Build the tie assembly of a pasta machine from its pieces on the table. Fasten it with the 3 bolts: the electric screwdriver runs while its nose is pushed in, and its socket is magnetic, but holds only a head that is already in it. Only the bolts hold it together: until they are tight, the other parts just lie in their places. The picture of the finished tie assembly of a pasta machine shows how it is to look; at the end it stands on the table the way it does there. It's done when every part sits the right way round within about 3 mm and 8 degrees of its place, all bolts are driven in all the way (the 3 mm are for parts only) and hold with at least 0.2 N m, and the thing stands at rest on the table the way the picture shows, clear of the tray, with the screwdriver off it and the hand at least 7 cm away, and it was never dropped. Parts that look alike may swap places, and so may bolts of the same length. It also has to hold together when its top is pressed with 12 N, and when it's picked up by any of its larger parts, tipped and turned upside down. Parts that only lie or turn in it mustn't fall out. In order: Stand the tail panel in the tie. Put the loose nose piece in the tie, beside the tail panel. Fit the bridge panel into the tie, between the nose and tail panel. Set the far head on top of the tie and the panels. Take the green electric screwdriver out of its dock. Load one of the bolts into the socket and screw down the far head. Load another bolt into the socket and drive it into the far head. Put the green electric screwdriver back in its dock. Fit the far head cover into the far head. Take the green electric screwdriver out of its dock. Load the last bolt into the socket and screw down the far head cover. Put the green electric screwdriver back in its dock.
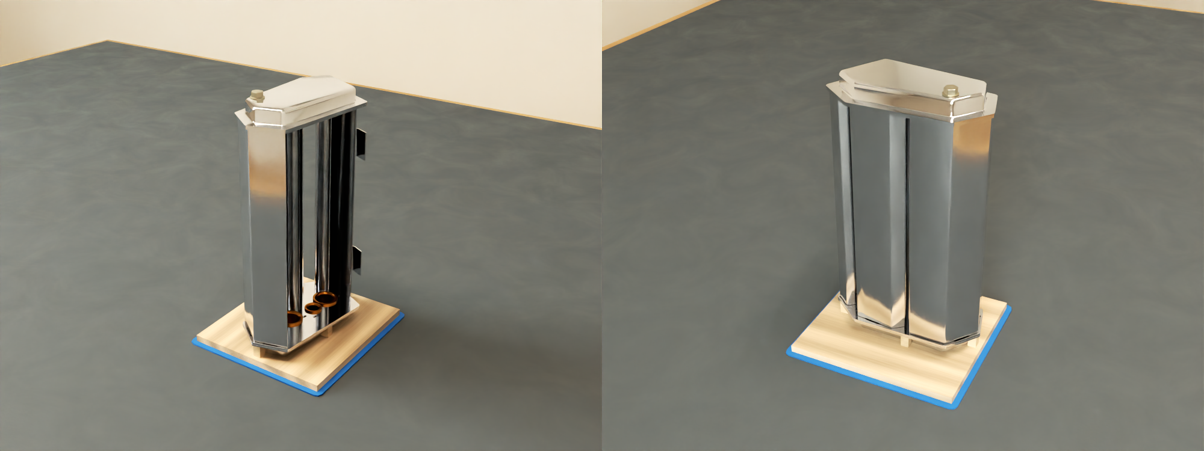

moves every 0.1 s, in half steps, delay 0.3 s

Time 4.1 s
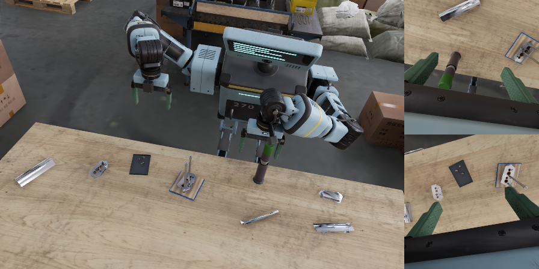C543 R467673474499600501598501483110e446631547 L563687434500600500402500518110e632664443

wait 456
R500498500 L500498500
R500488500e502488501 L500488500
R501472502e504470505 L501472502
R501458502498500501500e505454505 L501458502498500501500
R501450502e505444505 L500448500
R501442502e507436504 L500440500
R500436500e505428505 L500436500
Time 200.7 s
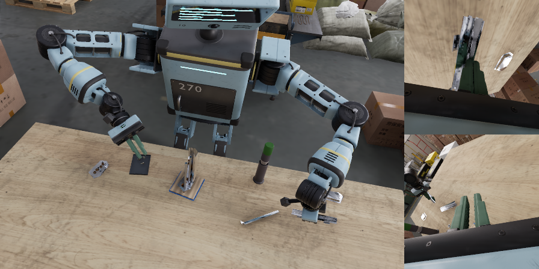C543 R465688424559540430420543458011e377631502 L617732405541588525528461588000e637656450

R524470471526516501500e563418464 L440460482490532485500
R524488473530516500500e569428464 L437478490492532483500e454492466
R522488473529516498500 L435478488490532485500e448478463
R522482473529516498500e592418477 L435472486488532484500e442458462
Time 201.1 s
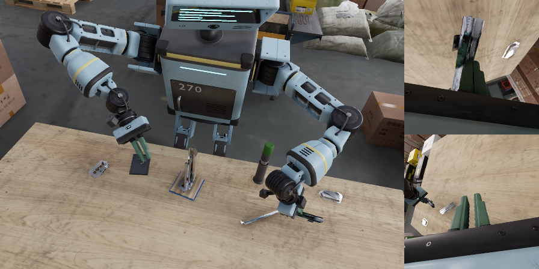C543 R470685417550556434416548477011e388613491 L604725403557582509544460581000e629655443

R519486478526516499500e587432483 L443476491490528487500e446464469
R514490484518512500500e562458488 L457482492493520491500
R512490485514510500500e537478493 L465484493493516493500
R510492485514508498500 L467488494493516493500e472486486
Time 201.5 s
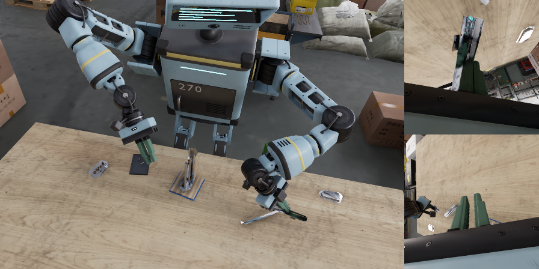C543 R475681411544570443415552498011e406597484 L589720400567574488558460571000e618649435

R514490484516510498500e504512484 L459484493493520493500e458472484
R519484480522512499500 L445474489489526491500
R521484476529514498500e482548465 L435472488485530490500
R521486475531514496500e493550461 L431476487485532490500
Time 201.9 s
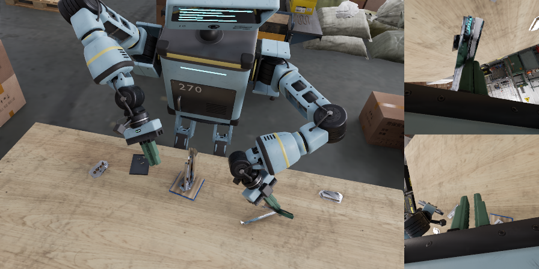C543 R478679408539576449415552512011e415591482 L581717398568568474565460564000e610646431

R523482475529514498500e507540461 L431472485483532490500
R525482477529514498500e517536462 L431472487483532492500
R525482477529516498506 L429472487483532494500e447482491
R523486477528514500500 L429476487483532494500
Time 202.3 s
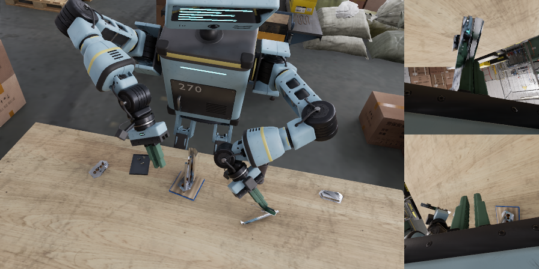C543 R482676403536585461418549530011e413600475 L567711396565559452575460553000e599642427

R523476475528512502511 L429468485480532495500
R523484477530510502500 L431474489482532496500
R523482477530508502512 L429472491482532498500
R523482477530508502500 L427470491480532499500
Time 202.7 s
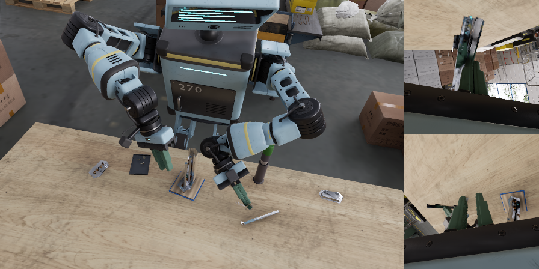C543 R488671397534591477423541549017e420605467 L551704393554548430584462539000e587638425

R523482479526508501509 L427470491480532499500
R521484480522508501500e562536470 L427472491482532500500
R514488484520508501505 L429472491482530502500e465480506
R512492487516506502500e555530481 L432472493483530504500
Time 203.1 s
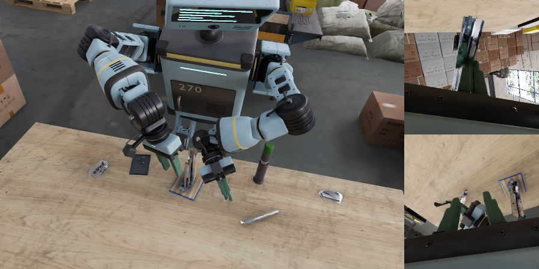C543 R493667392531595497426527562040e433611458 L535698390535536413591465523000e578635425

R509484489510504501503 L440470494483526504500e473480509
R507508495510502501500 L454492500490520501500
R505486493502502500500 L463478493490516503500
R502514500504500501500 L474504501496512501500
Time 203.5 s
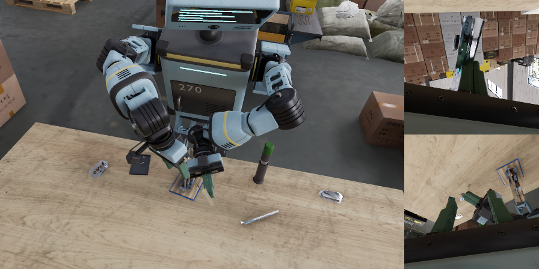C543 R496664389531595509430517569054e447616453 L521692389516524404594467508000e570631426

R500502498502500500500 L484492498496508501500
hold
R500502500
L500500500
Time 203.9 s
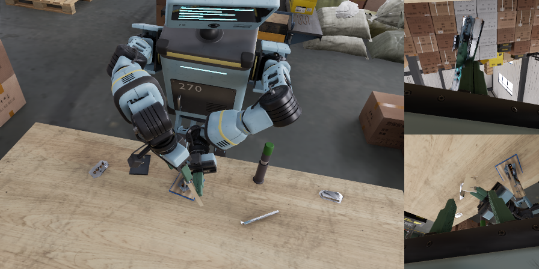C543 R498663388531594513430513571057e453619452 L511689388501516401595469496000e566630427

hold
hold
hold
hold
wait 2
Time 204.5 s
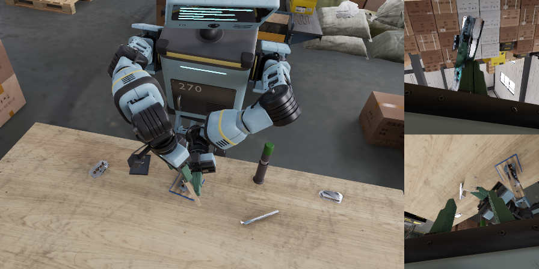C543 R498663388531594514431512571057e453620451 L510688388499515401595469494000e566629427

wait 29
R502504500
R506516503
R509528505500498498500
R513538506
R515544506500498500500
R517548508
R515544508
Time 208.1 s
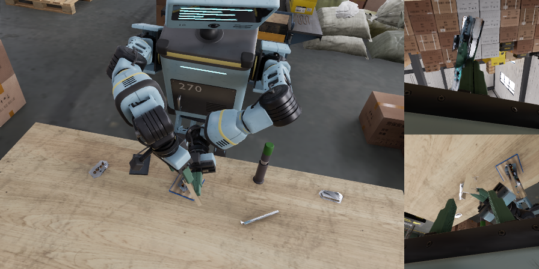C543 R499667388531594514430513570057e452621451 L510688388499515401595469494000e566629427

R511534505
R508522503
R504510502
R502504500
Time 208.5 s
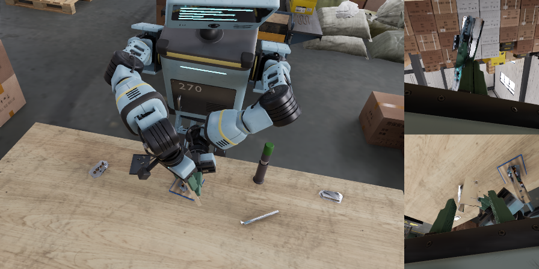C543 R502677390531594515429512570057e450624450 L510689388499515401595469494000e566629427

hold
hold
hold
hold
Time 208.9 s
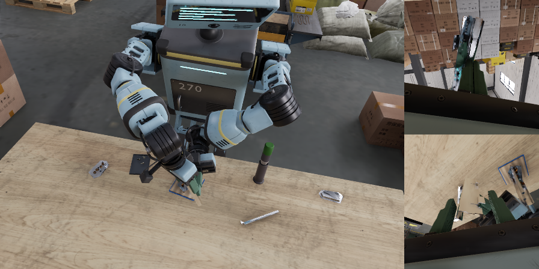C543 R503680390531594515430513570057e450626450 L510688388499515401595469494000e566629427

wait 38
R500500500500500500491
hold
hold
R500500500500500500491
hold
R500500500500500500491
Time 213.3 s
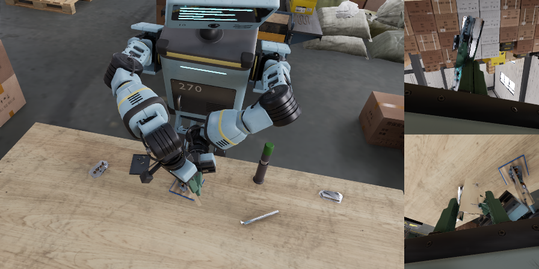C543 R503680390531594514430513570048e450626450 L510688388499515401595469494000e566629427

hold
hold
hold
hold
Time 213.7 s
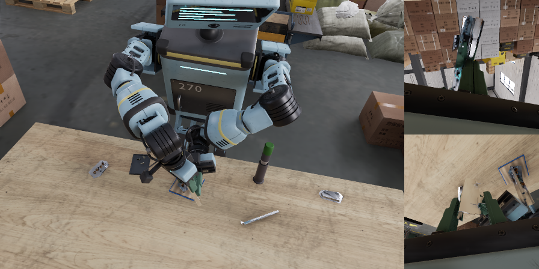C543 R503680390531594515430513570042e450626450 L510688388499515401595469494000e566629427

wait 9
L500500500500500500514
L500500500500500500507
hold
R502498500 L498500502
hold
hold
hold
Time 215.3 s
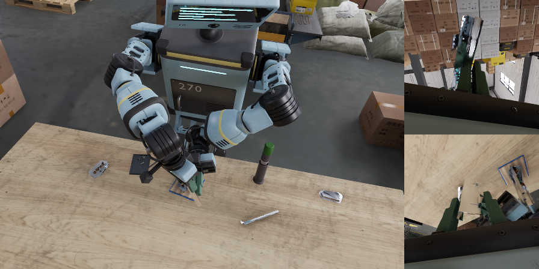C543 R503680390531594515430512570042e450626450 L510688388499515401595469495004e566629427

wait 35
L500496514
L502494534
L501492553
L504490561502500500500
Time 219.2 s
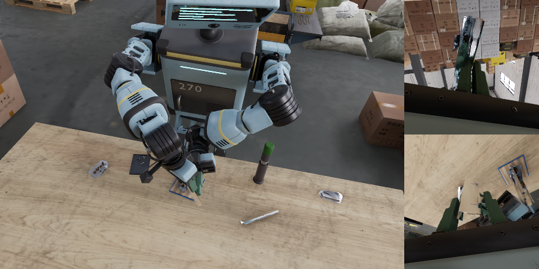C543 R503680390531594515430513570042e450626450 L510688388499515401595469495004e566629427

L524494549510500499500
L546500532518500500500
R501500508500498502500 L571506511528500500500
R500500518498496504500 L585508495534498500500e612462508
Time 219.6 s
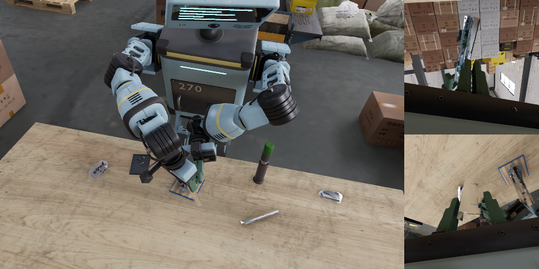C543 R503680390531594515430513570042e450626450 L511687400499517401595469493004e565629428

R496498528498496504500 L590508487536498501500
R495498536497494506500 L588510487536500499500
R494502546497492508500 L588512489538500499500e638486540
R493496554495490509500 L590506489538500501500e643506551
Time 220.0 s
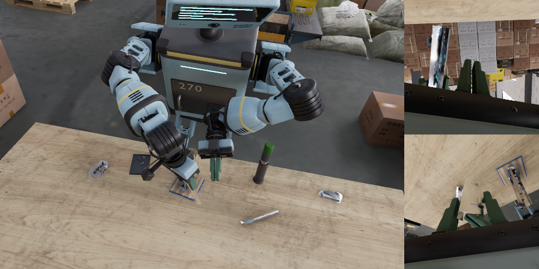C543 R503680393529595514428512568042e448624450 L527687401499538408595471488004e582623428

R493494570492488513500e463452523 L584506491534500500500e626514554
R491504590494486517500 L573512495533500498500e604530552
R490482592488484515500 L557494493524500501500
R490498595490482515500 L547508498520500501500
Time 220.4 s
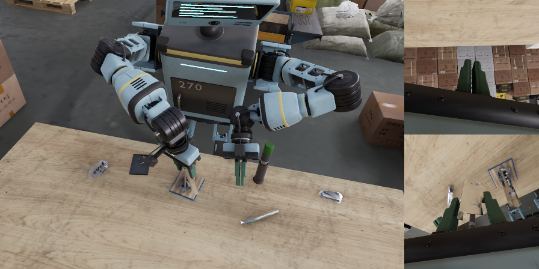C543 R502679402524596512424511564042e440616454 L544689399499560420595475481004e612620437

R489508589492484515500 L526512499512500500500
R492490576490486513500e493458535
R494492562493488511500 Le502504500
R496496548495492507500e503478523 L502500502
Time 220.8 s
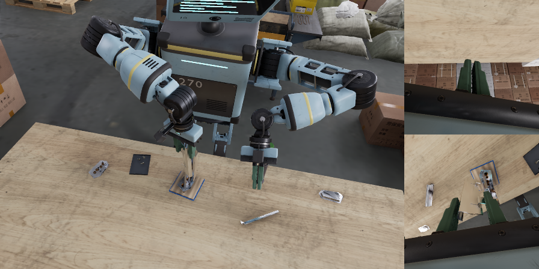C543 R500680425509599506415504553042e434604461 L558691398499576434595480476004e630624447

R500486530496494503500 L499490496498500500500e498486502
R495512526501496504500e499504506
R501490508 Le498486502
R499510510502500502500
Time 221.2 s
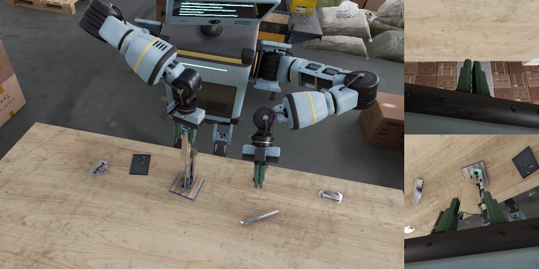C543 R499679437502600501411501546042e433594468 L559691398499576435595480475004e632625448

hold
L501510504
R500502500
hold
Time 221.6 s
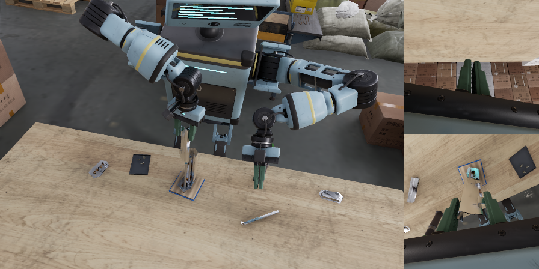C543 R498677439500600499410501544042e434593469 L559690398499575434595480476004e631624448

hold
hold
hold
hold
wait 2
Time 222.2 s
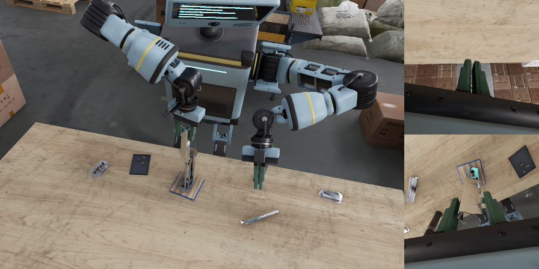C543 R498678440500600500410500544042e434593469 L559691398499576435595480475004e631624447

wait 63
R500512500
R502526498
R502540498
R500548500e510516485
R500558500
R500566500e515526478
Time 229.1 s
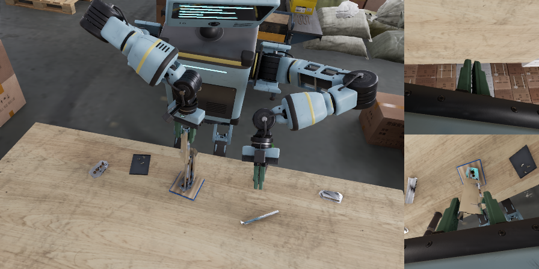C543 R499681439500600500410500544042e434595467 L559691398499576435595480475004e631624447

R500572500
R500570498e519530476
R500560500
R500544500
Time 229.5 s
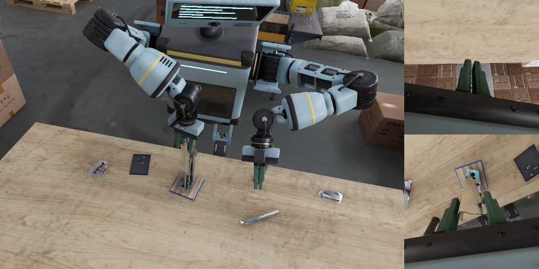C543 R499694439500600500410500544042e437600463 L559691398499576435595480475004e631624447

R500534500
R500526500e511510493
R500524500
R500524502
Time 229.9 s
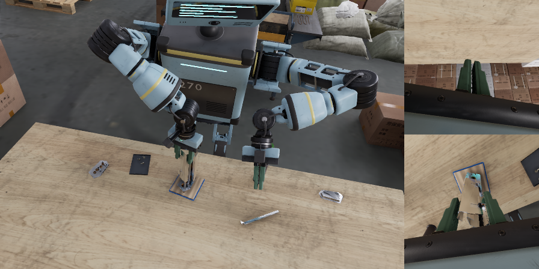C543 R499707439500600500410500544042e440606458 L559691398499576435595480475004e631624447

R500524500
R500526500
R500522500
R500518500
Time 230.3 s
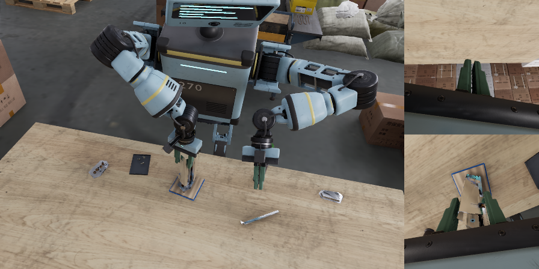C543 R499713439500600500410500544042e442609457 L559691398499576435595480475004e631624447

R500514502
R500510502
R500508500e493516495
R500506498
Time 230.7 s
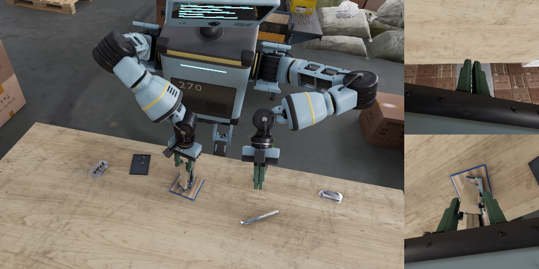C543 R499718439500600500410500544042e443612455 L559691398499576435595480475004e631624447

R500504500
R500500498
R500506502
hold
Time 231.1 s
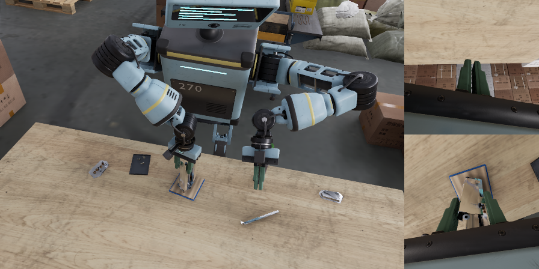C543 R499720440500600500410500544042e443615454 L559691398499576435595480475004e631625447

R500502500
R500504500
hold
hold
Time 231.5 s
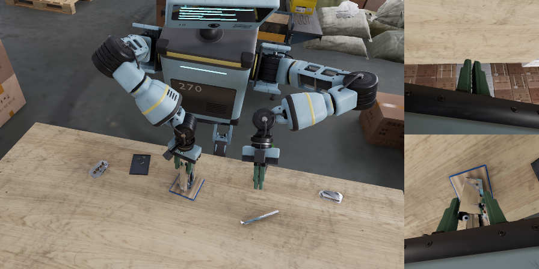C543 R499721439500600500410500544042e443615454 L559691398499576435595480475004e631625447

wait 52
R498502502
R498502504500498500500
R497502506
R498502504
R498502500
hold
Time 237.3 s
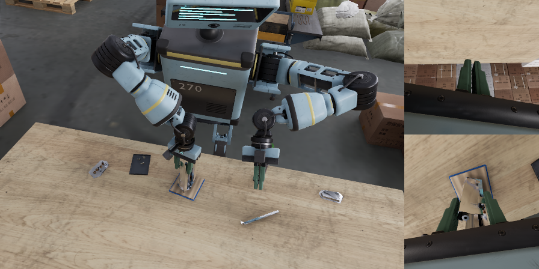C543 R499721440500600499410501544042e443615454 L559691398499576435595480475004e631625447

R501502496
R501502496500502500500
R500502498
R500502502
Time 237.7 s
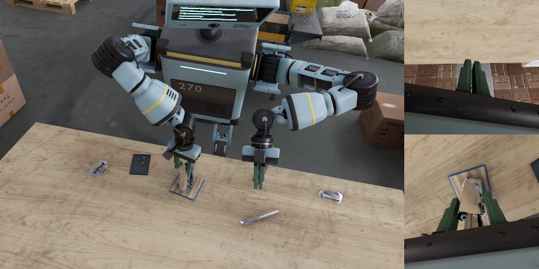C543 R498721440500600499410501544042e442615454 L559691398499576435595480475004e631625447

hold
R500502502500498500500
hold
R498502500502498500500
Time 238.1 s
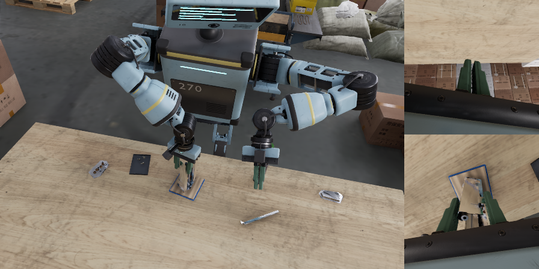C543 R498721440501600499410501544042e442615454 L559691398499576435595480475004e631625447

R498502498
hold
R500504500500502502500
hold
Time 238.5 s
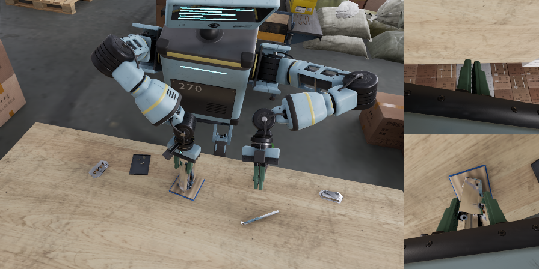C543 R498721440501600499410501543042e442615454 L559691398499576435595480475004e631625447

hold
hold
hold
R500504500
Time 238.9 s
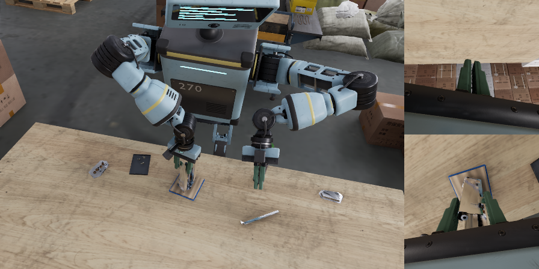C543 R498721440500600499410501544042e442615454 L559691398499576435595480475004e631625447

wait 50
R498502500
R496502501
R496502501502498500500
hold
R500502498
R500502498500502500500
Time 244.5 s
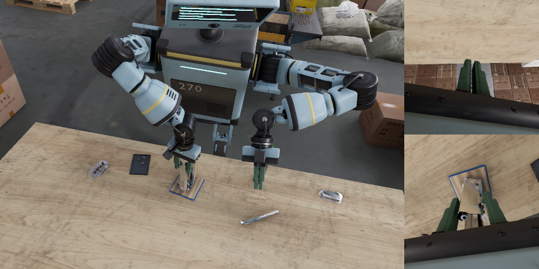C543 R498721440501600499410501544042e442615454 L559691398499576435595480475004e631625447

R501500496500504500500
R500500498
R500500500
R500500502
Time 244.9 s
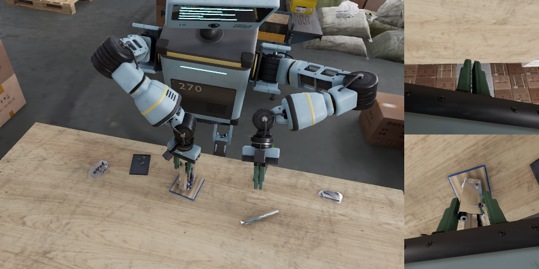C543 R498721440500600500410500543042e442615454 L559691398499576435595480475004e631625447

R499498504500498500500
R500498502
R498500500500498500500
R498500498
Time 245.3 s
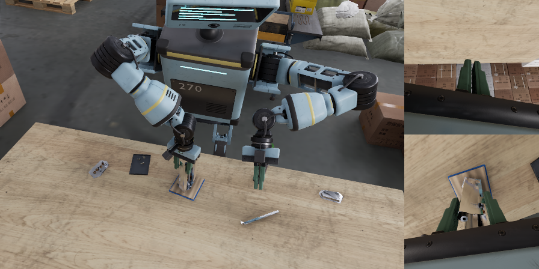C543 R498721440500600500410500544042e442615454 L559691398499576435595480475004e631625447

R499500496
R498502498
R500504500500502500500
hold
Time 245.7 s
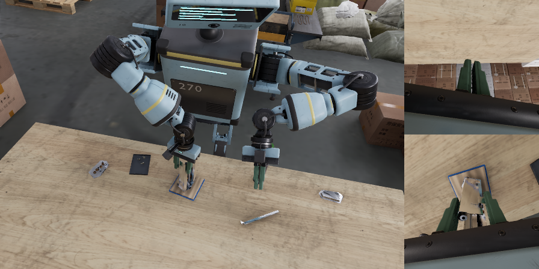C543 R498721440500600500410500543042e442615454 L559691398499576435595480475004e631625447

hold
hold
hold
hold
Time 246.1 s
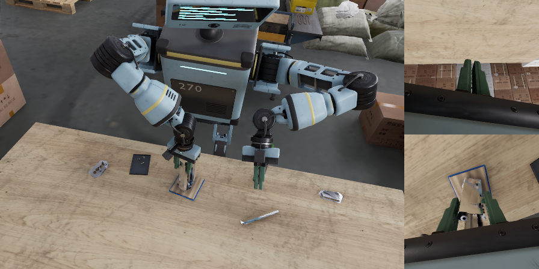C543 R498721440500600500410500544042e442616454 L559691398499576435595480475004e631625447

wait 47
R498500500500500500514
R498500500500500500511
R500500500
hold
hold
hold
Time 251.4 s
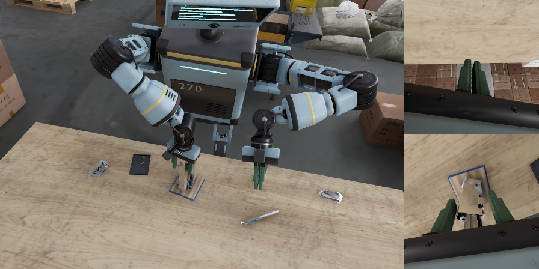C543 R498721440500600500410500544052e441616454 L559691398499576435595480475004e631625447

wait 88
R500486500 L504506499502492502500
R500470500 L508514499506482503500
R500454500 L512520500510474503500
R500442500 L514524498511466505500e480500483
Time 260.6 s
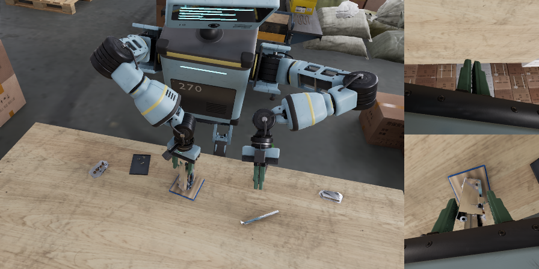C543 R498721440500600500410500544053e442616454 L559691398499576435595480475004e631625447

R500444500 L516530498513458508500
R502454500 L520536501517454508500
R500468502 L520542503519452508500
R500470500 L518534500517450510500
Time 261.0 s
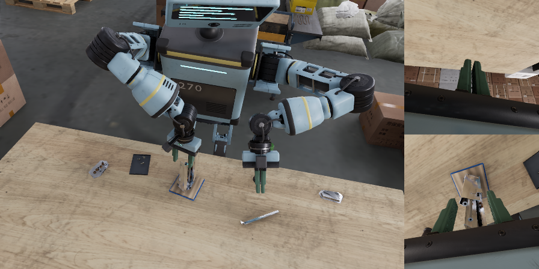C543 R498712440500600500410501544053e439610457 L561695397509580440598484493004e628626445

R500482500 L518534500517450508500e480512483
Re504494502 L520536501519450508500
L518536502519450508500
L516532502519450508500
